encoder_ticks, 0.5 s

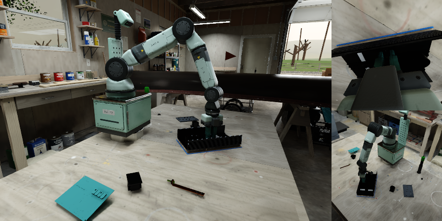R joints -20 56 -11 103 23 24 42, 470 60 50, 0 0 -100, -77 -64 0, 19. Camera 613 -800 418, -40 88 -26, 91 42 1
1826,2682,1919,3217,2312,2318,2525,19

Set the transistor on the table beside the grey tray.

1785,2548,1863,3245,2276,2430,2556,19
